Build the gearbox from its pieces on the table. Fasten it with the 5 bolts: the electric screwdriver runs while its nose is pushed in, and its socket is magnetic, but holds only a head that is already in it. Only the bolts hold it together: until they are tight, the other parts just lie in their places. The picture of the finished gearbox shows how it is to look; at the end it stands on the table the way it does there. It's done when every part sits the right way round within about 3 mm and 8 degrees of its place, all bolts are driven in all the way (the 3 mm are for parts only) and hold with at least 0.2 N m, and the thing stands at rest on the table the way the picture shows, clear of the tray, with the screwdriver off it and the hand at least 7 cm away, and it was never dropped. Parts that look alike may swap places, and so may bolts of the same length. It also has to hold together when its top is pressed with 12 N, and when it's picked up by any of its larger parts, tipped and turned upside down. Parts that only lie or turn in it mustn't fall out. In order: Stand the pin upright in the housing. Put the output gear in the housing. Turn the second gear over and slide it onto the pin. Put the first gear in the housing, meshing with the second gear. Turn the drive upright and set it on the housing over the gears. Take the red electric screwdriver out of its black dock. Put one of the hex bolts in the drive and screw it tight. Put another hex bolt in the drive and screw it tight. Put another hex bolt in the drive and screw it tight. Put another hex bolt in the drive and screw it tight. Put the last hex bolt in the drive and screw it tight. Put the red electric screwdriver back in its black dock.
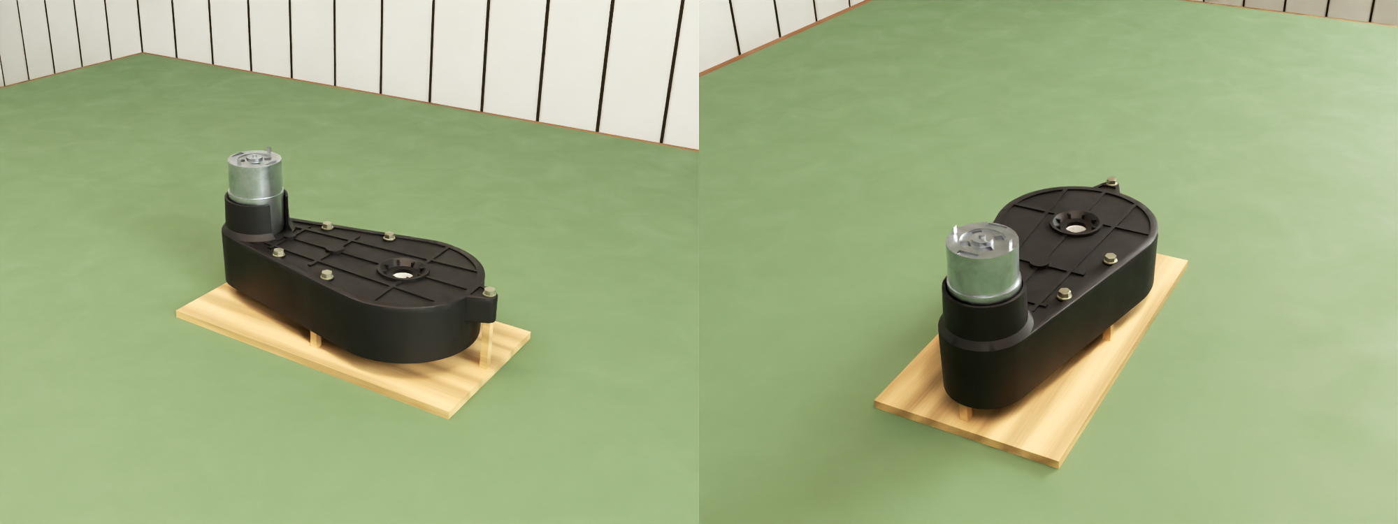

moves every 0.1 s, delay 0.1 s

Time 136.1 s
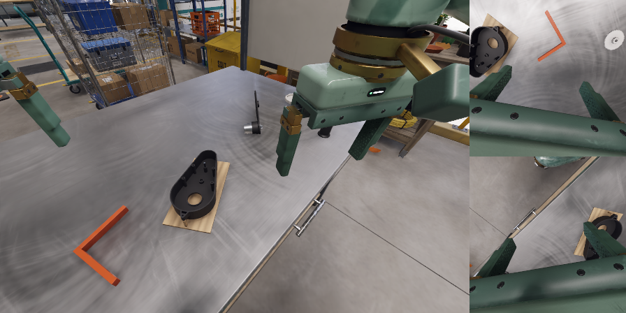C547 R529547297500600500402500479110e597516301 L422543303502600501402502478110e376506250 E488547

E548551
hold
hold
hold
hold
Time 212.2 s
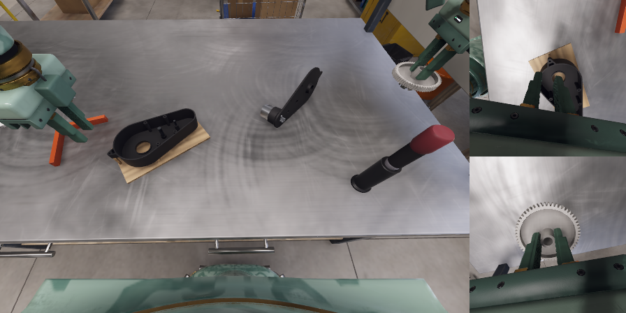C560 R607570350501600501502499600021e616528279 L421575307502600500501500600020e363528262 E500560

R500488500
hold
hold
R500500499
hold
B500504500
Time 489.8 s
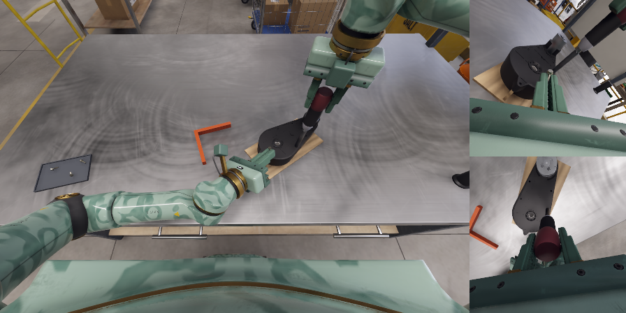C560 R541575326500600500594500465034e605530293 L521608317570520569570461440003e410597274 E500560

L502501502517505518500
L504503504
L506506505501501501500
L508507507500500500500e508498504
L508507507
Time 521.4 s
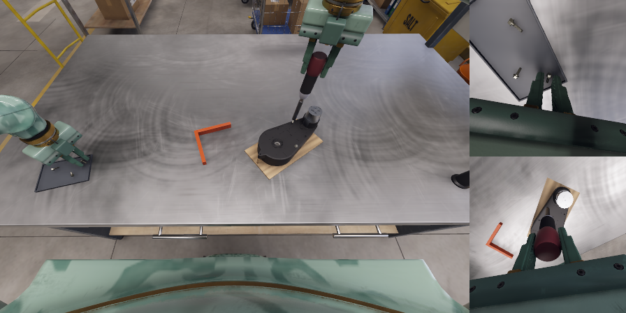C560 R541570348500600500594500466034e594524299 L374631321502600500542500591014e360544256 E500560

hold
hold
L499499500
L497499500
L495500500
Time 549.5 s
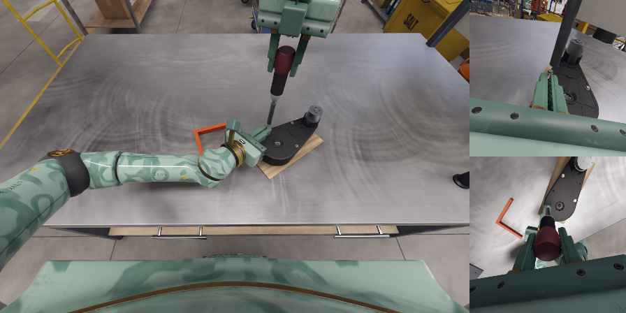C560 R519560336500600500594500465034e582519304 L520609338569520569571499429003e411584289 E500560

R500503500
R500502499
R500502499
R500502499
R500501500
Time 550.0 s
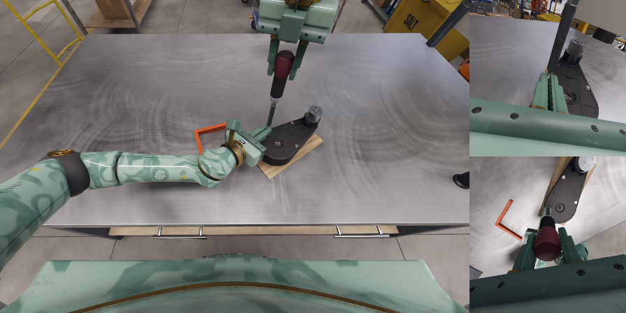C560 R519563337500600500594500465034e583520304 L520609338569520569571499429003e411584289 E500560

R500502500
R500503499
R500504499 L501498500501500499500
R500503499 L501498500503500498500
R500503499 L501497500505500496500
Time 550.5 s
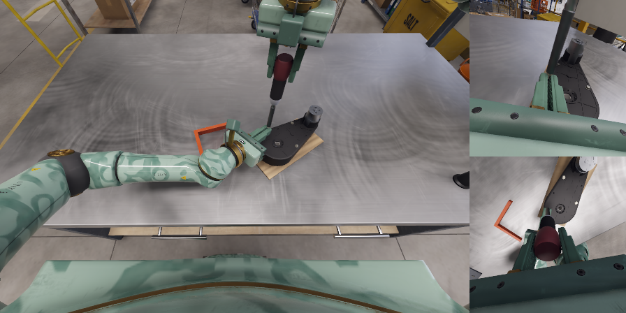C560 R519564337500600500594500465034e583521304 L520609338569520569571499429003e411584289 E500560

R500503499 L501497500506500494500
R500503499 L501497500506500493500
R499503498 L501497499506500494500
R499503498 L500497499506500495500
L500497499505500495500
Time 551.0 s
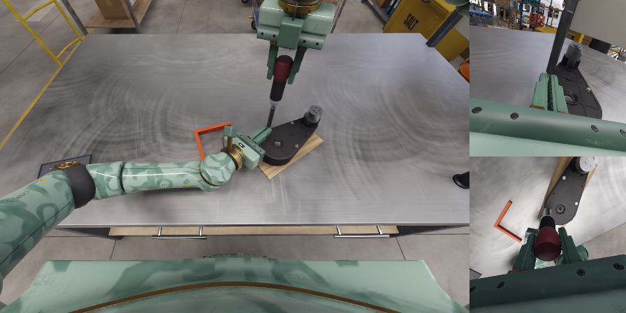C560 R519565337500600500594500465034e583522304 L521609338571508570571499429004e412589285 E500560

R500502499 L500498499503500497500
hold
R500500499 L500498499501500499500
R500499499
R500499499
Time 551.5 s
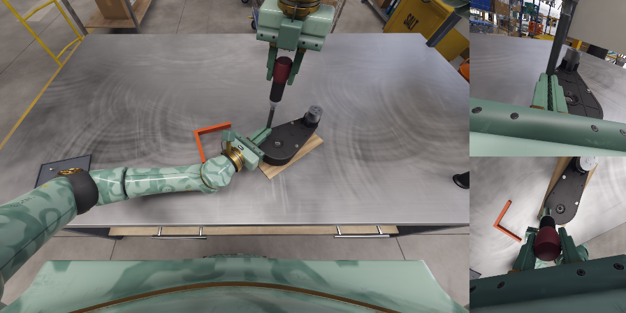C560 R519565337500600499594500465034e583522304 L521609338571502571571499429003e413591283 E500560

R500498499
hold
hold
hold
L500499500
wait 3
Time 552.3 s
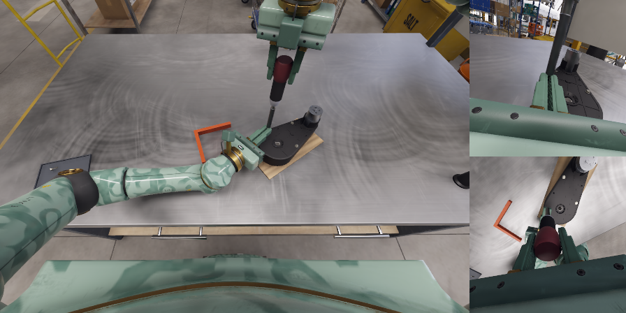C560 R519565337500600500594500465034e583522304 L521609338571502571571499429003e413591283 E500560

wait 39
L500499499500500500515
L500499499500500500509
R500500500
R500498500
hold
R500495499 L497500496
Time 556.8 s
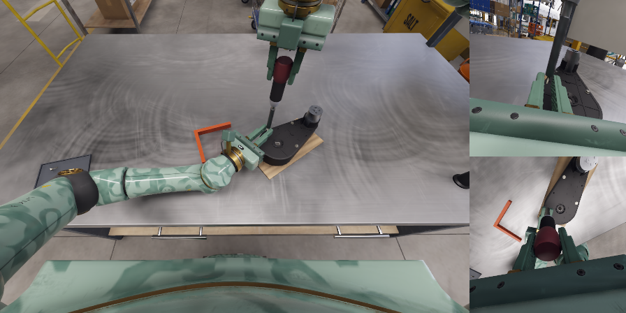C560 R519565337500600499594500465034e583522304 L521609338571502571571499429012e413591283 E500560

R500491499 L494499493
R502489500 L489498490
R504489502 L485499488499500499497
R508492505 L481500487496500498506
R512495508 L477500487493500498514
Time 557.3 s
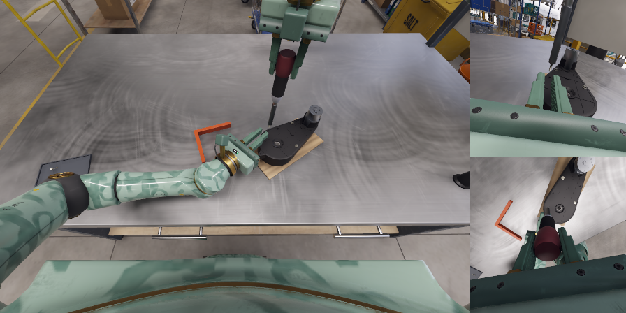C560 R520561337500600499594500465034e583520304 L516609334571502571571498429009e408592280 E500560

R515503508 L473501489490500497500e474489491
R515510508 L471502493487499496500
R513514507 L471502495484499495500
R510514506 L470503495482498495504
R506510503 L469502497482497495500
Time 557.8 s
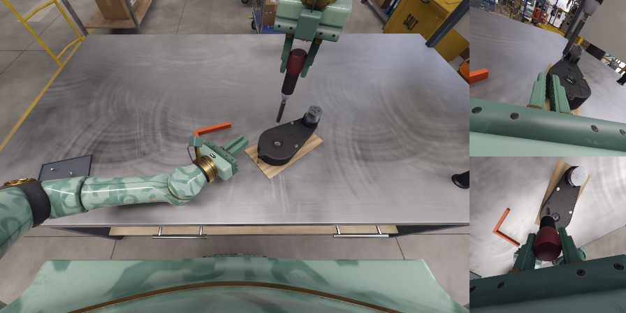C560 R527565342499600500594500465034e587522302 L501610330570513570571478433008e393587275 E500560

R503506500 L470502498483497495490
R500503499 L470501498483497495500
L470502498483496495500
L470502498483495495500
L470502497483495496500
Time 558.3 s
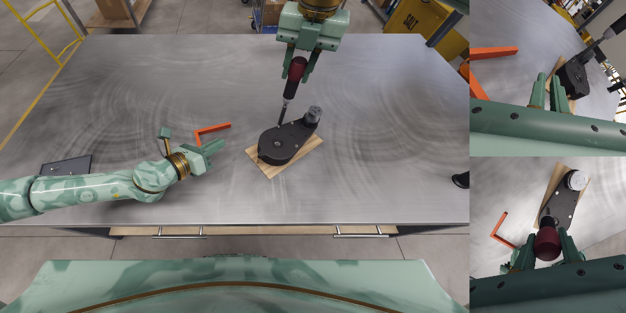C560 R529569343500600500594500465034e588524302 L485612328568530567571451449009e380577270 E500560

L470502497482494496500
L469502498483493496500
L469502498483493496500
L469503498483493496500
L470502498484493496500
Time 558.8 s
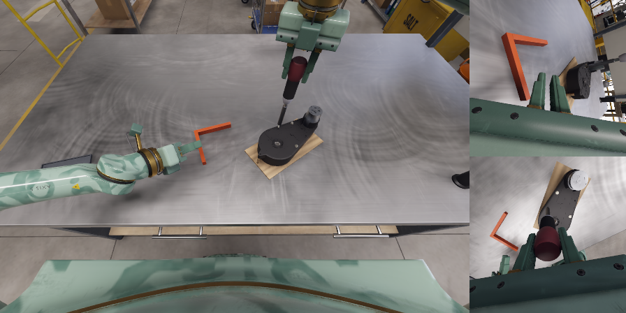C560 R529569343499600500594500465034e588524302 L467613327563546562570432478009e369565264 E500560

L470501498484492496500
L469501497484491497500
L469502497484491498500
L469502498484491498500
L468502498485490497500
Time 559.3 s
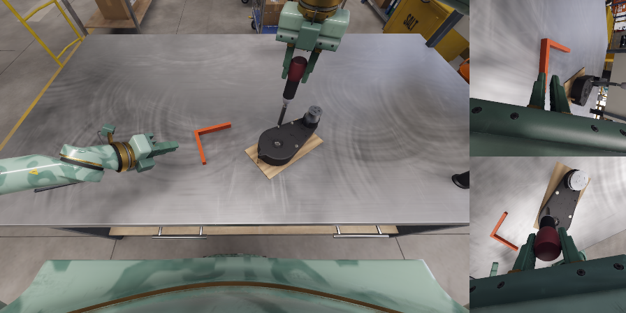C560 R529569343500600500594500465034e588524302 L450614326558560556566426511009e362552258 E500560

L469502496485489497500
L469503496485489498500
L469502497485489499500
L469501497485488499500
L469500496485488499500
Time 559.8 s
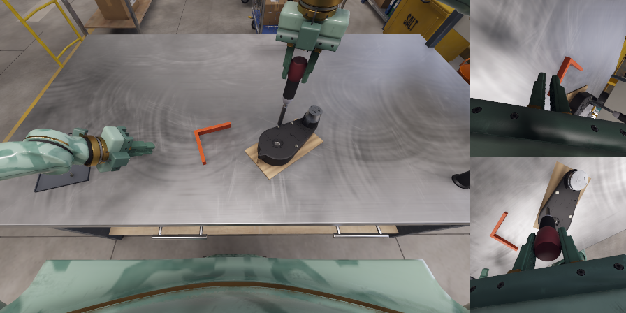C560 R529569343500600500594500465034e588524302 L433615325550572548557431545009e359543251 E500560

L469501496486487499500
L469501496487487499500
L468501496487487500500
L468500496487486500500
L467500495487486501500
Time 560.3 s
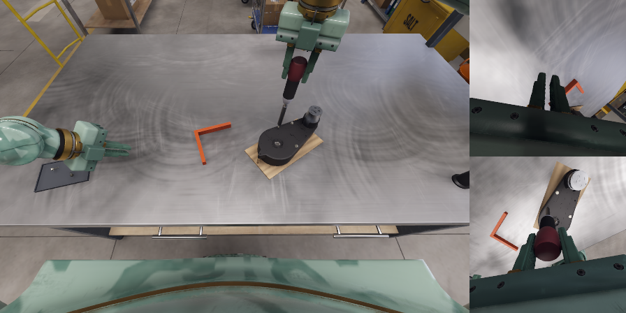C560 R529569343500600500594500465034e588524302 L415616323541583539541445573009e357540245 E500560

L467501496488486501500
L468501497488485501500
L469501497488485502500
L469500498489485502500
L468500497490485502500
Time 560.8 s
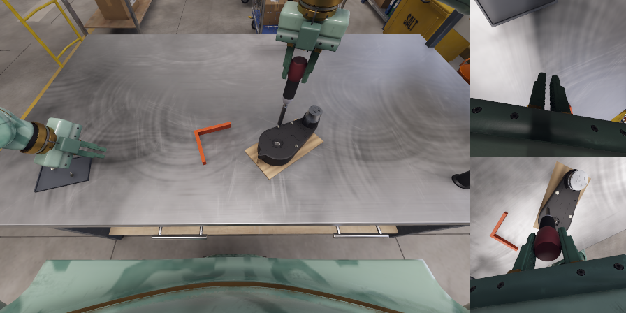C560 R529569343500600500594500465034e588524302 L397616321530591528517466592009e357539242 E500560

L468501496490485503500
L468501496490484504500
L469500496490484504500
L468500496491484504500
L468499497491484504500
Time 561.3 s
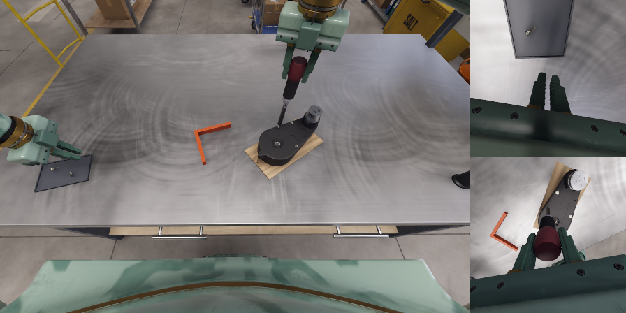C560 R529569343500600500594500465034e588524302 L380617319519597517490485598009e357538242 E500560

L468499497492484505500
L469500497492484506500
L472503497493485505500
L475506497494487505500e501498509
L479508496496490504500
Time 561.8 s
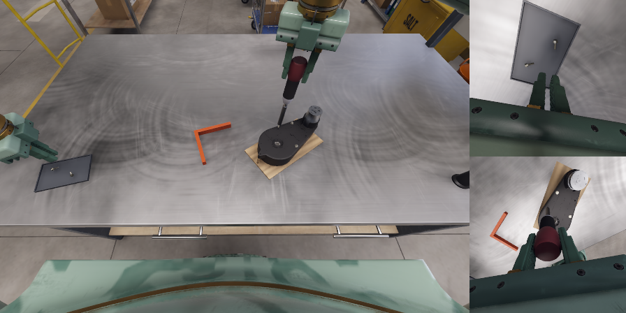C560 R529569343500600500594500465034e588524302 L362618318507600506461498592009e357539246 E500560

L485508498497493503500
L491509498498496502500
L496509499499498502500
L498506499500499501500
hold
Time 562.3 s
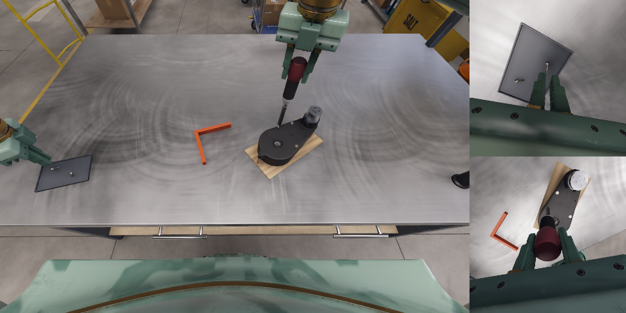C560 R529569343500600500594500465034e588524302 L355623317502600501450501587009e358539249 E500560

hold
hold
hold
hold
hold
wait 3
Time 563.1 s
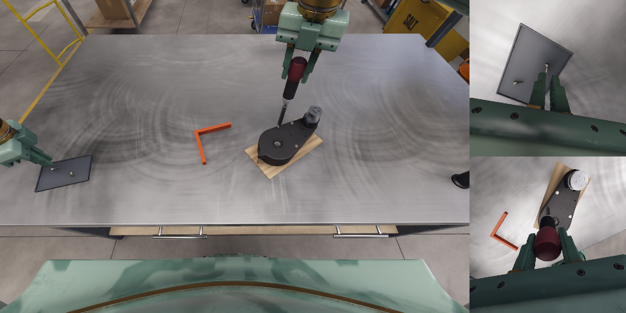C560 R529569343500600500594500465034e588524302 L355623317502600501450500587009e358540249 E500560

hold
hold
hold
hold
hold
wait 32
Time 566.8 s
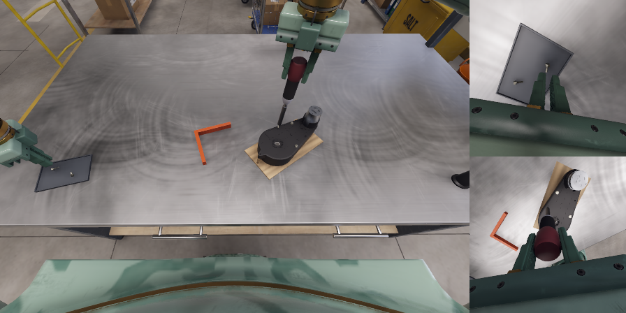C560 R529569343500600500594500465034e588524302 L355623317502600501450500587009e358540249 E500560

hold
hold
hold
hold
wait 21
R500499499 L501502499
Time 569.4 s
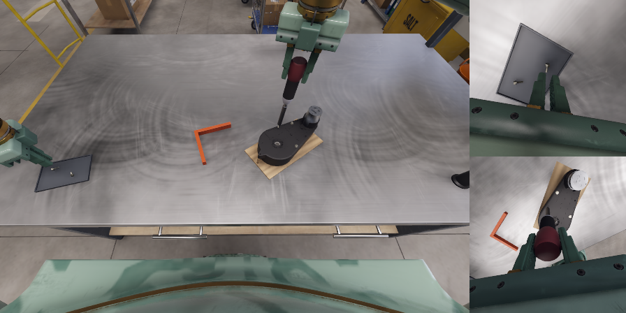C560 R529569343500600500594500465034e588524302 L355623317502600501450500587009e358540249 E500560

R500500499 L502505499500499500500
R501502499 L502507499
R501503499 L501509499500499500500
R500503499 L501510499
R500502499 L501510499500499500500
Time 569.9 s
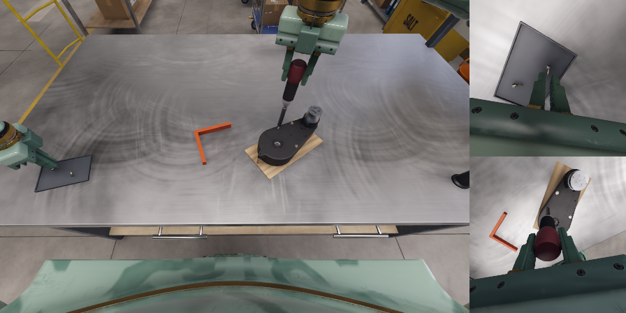C560 R529571343499600500594500465034e589525302 L356627317502600501449500586009e358540250 E500560

R500501499 L501508499
R500502499 L501506500
R500502499499500500500 L501504500
R500502500 L500503499
hold
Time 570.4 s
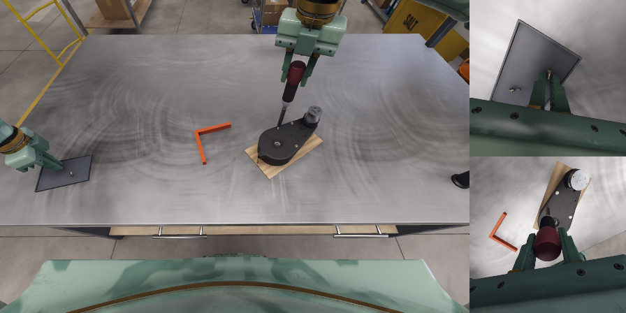C560 R529572343500600499594500465034e589525302 L356631317502600501448500585009e359541252 E500560

hold
L501499500500499500491
hold
hold
hold
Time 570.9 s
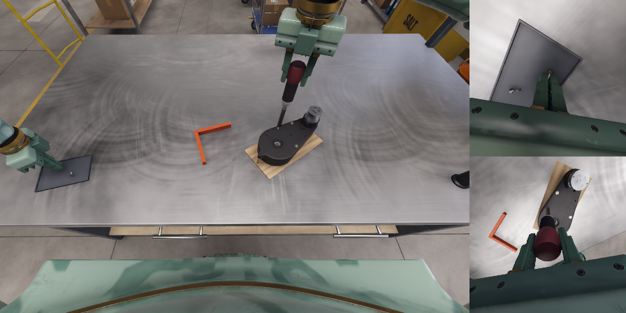C560 R529572343500600499594500465034e588525303 L356631317502600501447500585002e359542252 E500560

hold
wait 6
R500501500
R499501501
R500501501
hold
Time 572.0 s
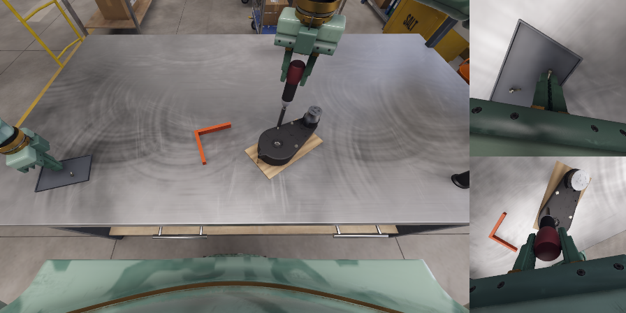C560 R529571344500600499594500465034e588525303 L356631317502600501447500585003e359542252 E500560

R501501499
R501502498
hold
hold
R500501499
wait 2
R501501500
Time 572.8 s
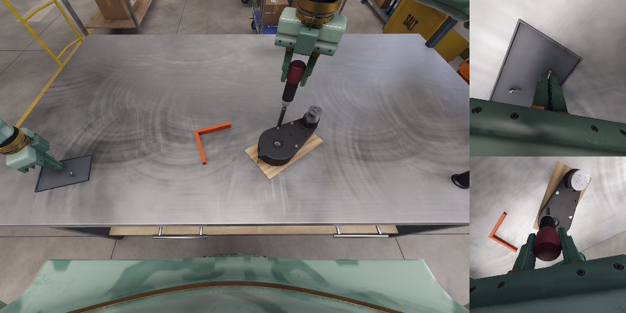C560 R529571343500600499594500465034e588525303 L356631317502600501447500585003e359542252 E500560

hold
R501502501
R501502501
R501501500
R500499498
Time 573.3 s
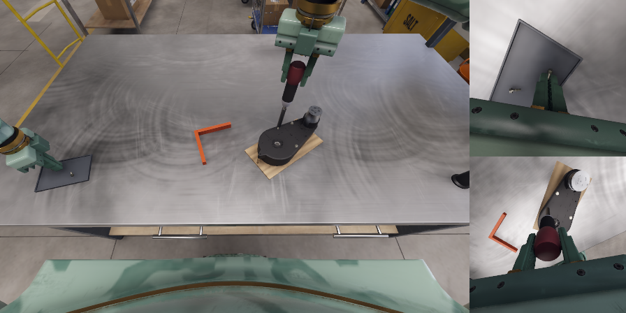C560 R529572344499600499594500465034e588525303 L356631317502600501447501585003e359541252 E500560

R499498497
hold
hold
hold
hold
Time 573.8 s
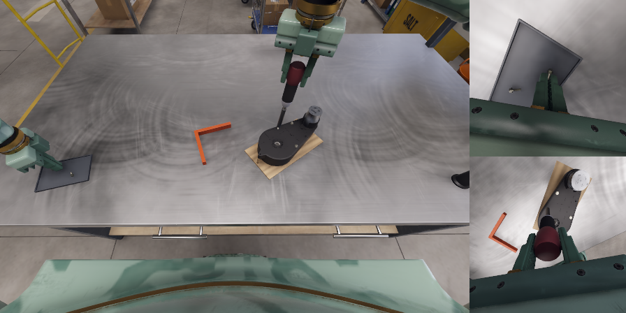C560 R529572343500600499594500465034e588525302 L356631317502600501447501585003e359541252 E500560

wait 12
R500499499
R500501499
R500504499
R500505499
R500504499
R500503499
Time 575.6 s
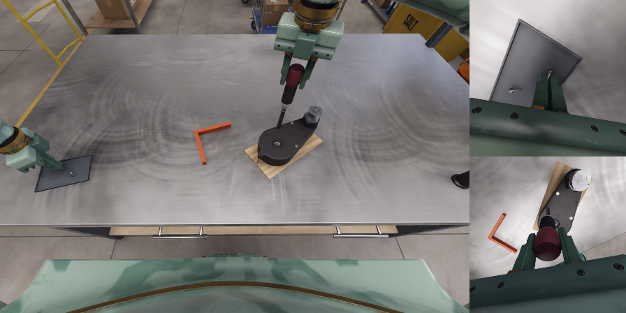C560 R529574344500600499594500465034e589526303 L356631317502600501447500585003e359542252 E500560

R500503499
hold
hold
L500499500500500500509
R501504499 L500497499
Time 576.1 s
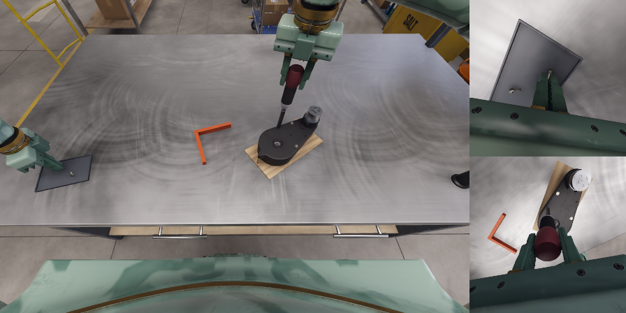C560 R529574344500600500594500465034e589527303 L356631317502600501447501585003e359542252 E500560

L501494499501501500500
R500504499 L504492500501502500500
R500504499 L508491501501504499500
L514491502502507497500
L519491502504510497500
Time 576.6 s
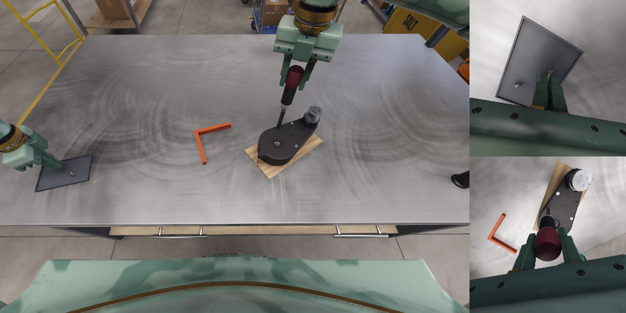C560 R529575344500600500594500465034e589527303 L359628317503600502452500587003e359541251 E500560

R501504499 L524492502505513496500
R501505499 L528494502506515495500
L531496503507516496500
R500504499 L532497504507516496500
L532497504507516496500
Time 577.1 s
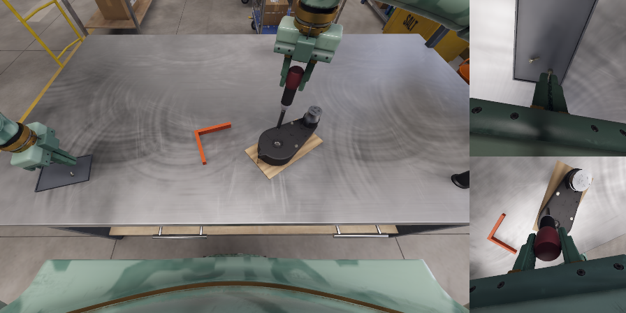C560 R529575344500600500594500465034e589527303 L374625318512599511476492597003e358540247 E500560

R500504499 L533496504508516496500
L533496505508516496500
R500505499 L532497505508516497500
L532497504509516498500
L533497504510516498500
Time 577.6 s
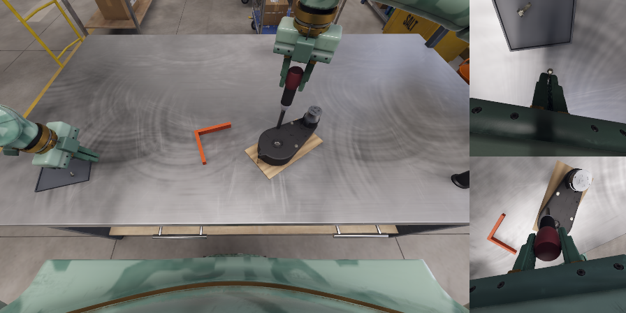C560 R529575344500600500594500465034e589527303 L391623321522595521506478597003e358540246 E500560

L532496504510516498500
L532495503510515498500
L532496503510515498500e501499506
R501505499 L533497504510515499500
L533497505511515500500
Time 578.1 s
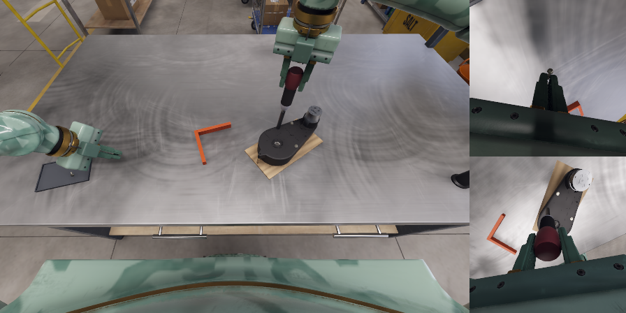C560 R529575344500600500594500465034e589527303 L409621323532590531533459585003e358541248 E500560

L533497504511514500500
L533497504512514500500
L532497504512514500500
R500505499 L531497504512514500500
L531496503512513501500
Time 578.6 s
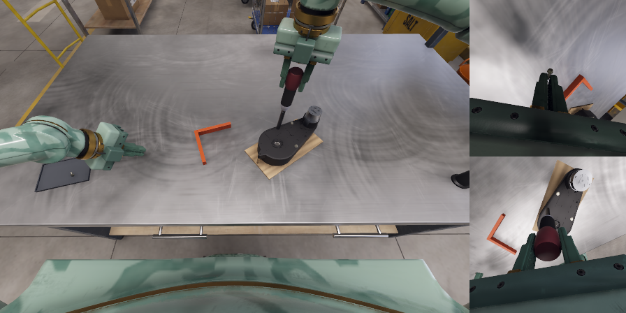C560 R529576344500600500594500465034e589528303 L427620325542582539554443562003e360543254 E500560

L532495503513513502500e505505514
L532496503513513502500
L532496503513512502500
L532496502514512502500
R500505499 L532496503514512502500
